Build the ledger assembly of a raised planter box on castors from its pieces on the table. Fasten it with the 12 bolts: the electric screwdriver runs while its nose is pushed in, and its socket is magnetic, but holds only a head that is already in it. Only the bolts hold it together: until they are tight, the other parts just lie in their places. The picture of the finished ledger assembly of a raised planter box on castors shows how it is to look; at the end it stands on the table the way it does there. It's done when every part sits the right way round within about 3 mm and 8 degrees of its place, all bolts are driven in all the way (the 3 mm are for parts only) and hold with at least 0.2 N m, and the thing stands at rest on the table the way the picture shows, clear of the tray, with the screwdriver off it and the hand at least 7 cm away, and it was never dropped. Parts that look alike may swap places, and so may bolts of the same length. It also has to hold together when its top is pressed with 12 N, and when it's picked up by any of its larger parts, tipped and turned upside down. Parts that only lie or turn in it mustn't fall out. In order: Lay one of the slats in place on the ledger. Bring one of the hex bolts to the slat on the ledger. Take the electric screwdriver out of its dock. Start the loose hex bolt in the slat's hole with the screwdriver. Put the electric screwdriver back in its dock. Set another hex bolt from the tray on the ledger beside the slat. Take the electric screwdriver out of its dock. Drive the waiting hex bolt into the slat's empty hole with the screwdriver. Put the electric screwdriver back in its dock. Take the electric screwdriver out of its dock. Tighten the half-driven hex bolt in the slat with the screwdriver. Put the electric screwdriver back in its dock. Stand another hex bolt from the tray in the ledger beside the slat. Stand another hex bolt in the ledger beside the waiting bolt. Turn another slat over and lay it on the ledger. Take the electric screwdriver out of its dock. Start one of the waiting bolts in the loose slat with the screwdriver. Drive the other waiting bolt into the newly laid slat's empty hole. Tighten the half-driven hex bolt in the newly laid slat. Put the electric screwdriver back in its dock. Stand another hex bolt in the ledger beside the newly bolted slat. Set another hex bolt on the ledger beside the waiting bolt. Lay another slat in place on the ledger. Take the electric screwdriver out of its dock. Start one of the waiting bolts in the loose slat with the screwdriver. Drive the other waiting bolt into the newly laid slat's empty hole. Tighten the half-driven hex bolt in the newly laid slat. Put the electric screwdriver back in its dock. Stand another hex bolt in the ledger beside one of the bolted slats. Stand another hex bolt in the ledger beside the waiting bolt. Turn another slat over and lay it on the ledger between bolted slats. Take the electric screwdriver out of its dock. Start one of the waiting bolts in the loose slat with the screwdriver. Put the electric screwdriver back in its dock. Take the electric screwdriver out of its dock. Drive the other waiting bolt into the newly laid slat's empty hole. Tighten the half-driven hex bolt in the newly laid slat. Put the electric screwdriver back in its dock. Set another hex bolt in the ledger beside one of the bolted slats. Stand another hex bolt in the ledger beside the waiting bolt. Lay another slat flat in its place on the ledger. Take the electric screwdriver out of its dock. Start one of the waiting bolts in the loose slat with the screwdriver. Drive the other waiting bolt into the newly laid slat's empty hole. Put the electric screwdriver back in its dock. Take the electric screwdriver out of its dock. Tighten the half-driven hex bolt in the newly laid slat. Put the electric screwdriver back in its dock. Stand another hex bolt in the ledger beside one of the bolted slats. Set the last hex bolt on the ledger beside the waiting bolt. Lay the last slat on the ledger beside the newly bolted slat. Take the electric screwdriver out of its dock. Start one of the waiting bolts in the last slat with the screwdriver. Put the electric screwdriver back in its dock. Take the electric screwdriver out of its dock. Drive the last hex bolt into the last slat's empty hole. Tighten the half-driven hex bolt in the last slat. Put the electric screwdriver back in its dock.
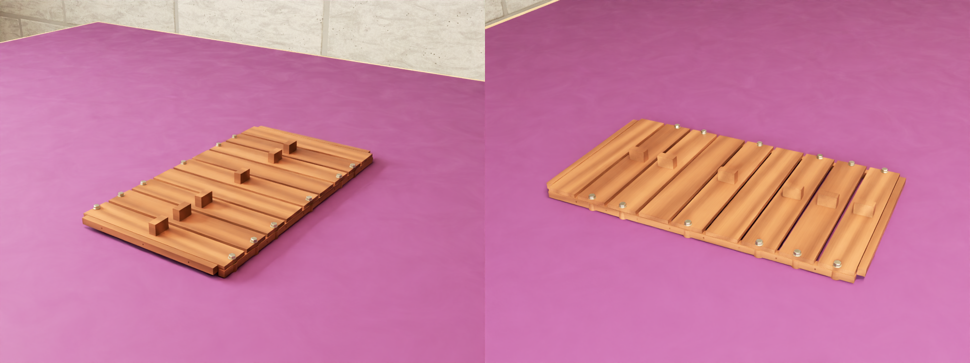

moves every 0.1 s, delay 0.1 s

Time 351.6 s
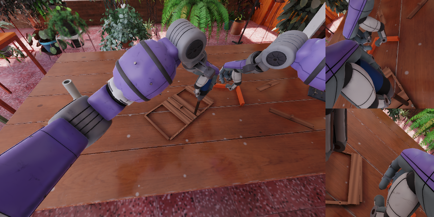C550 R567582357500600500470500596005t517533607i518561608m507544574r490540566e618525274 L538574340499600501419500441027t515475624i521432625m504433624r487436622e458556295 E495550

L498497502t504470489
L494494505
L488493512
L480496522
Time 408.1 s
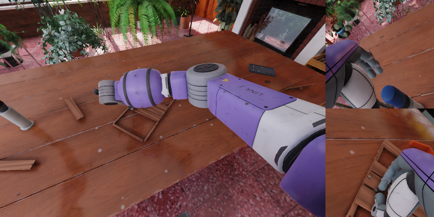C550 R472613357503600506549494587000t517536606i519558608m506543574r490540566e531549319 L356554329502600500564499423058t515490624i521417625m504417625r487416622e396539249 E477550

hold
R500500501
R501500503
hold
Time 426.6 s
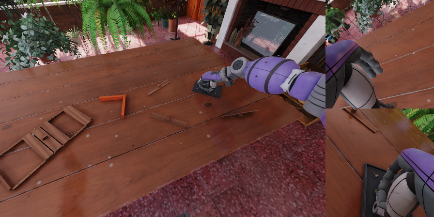C550 R559615388493600506427491568000t517541605i519554607m506545563r490543556e600545304 L356554329502600500564499423058t515490624i521417625m504417625r487416622e396539249 E477550

R500493500
R500492500t500504498i500497498
R500492500
R499492500
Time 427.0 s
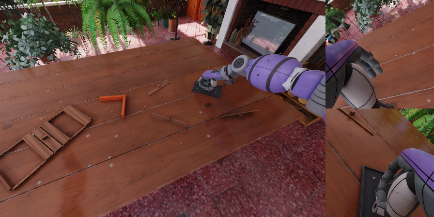C550 R559613388493600506427491568000t518541605i520554607m506545563r490543556e601544304 L356554329502600500564499423058t515490624i521417625m504417625r487416622e396539249 E477550

Rt501504498
hold
hold
R500500500
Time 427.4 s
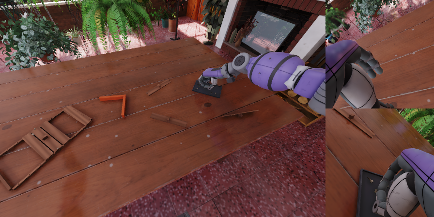C550 R559610388494600506427491568000t517541605i519554607m506545563r490543556e602543303 L356554329502600500564499423058t515490624i521417625m504417625r487416622e396539249 E477550

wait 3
R499497501
R496488502500501500500
R489481506500504500500
R476478514500508499500
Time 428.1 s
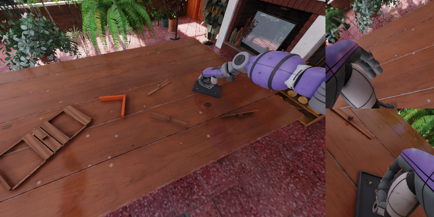C550 R558608388493600506427491568000t518541605i519554607m506545563r490543556e602542303 L356554329502600500564499423058t515490624i521417625m504417625r487416622e396539249 E477550

R466478520500512499500
R462476522500514500500
R461474523500514500500
R462475524500514500500e471491521
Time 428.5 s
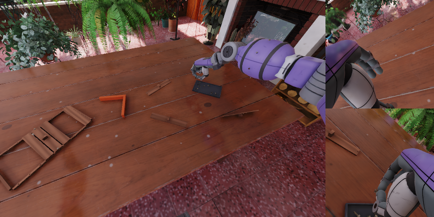C550 R546599396495600507439492579000t518541605i519554607m506545563r490543556e596539309 L356554329502600500564499423058t515490624i521417625m504417625r487416622e396539249 E477550

R461477524500515500500
R461482520500515500500
R460487515500516500500
R459494510500518500500
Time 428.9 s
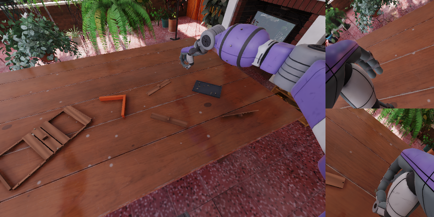C550 R531590404496600507455492589000t518541605i519554607m506545563r490543556e582536318 L356554329502600500564499423058t515490624i521417625m504417625r487416622e396539249 E477550

R458498504500519500500
R458500496500519499500i501497499
R460500487500519499500e470497507
R462499475500519500500
